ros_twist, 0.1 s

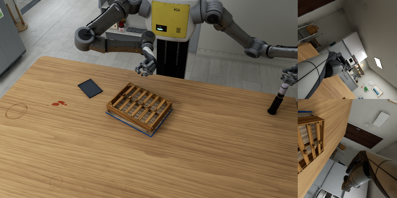R 541 -59 1022, 89 -39 -23, 41 91 3, 0, tips 18 39 122, 19 63 124, 7 47 80, -11 43 71. L 392 598 1068, 20 -96 18, -96 -23 -14, 0, tips 24 -80 122, 25 -90 112, 6 -91 120, -14 -84 114. Base. Camera 1415 222 1816, -66 -18 -73, -25 97 -1

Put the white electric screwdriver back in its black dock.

finished: true
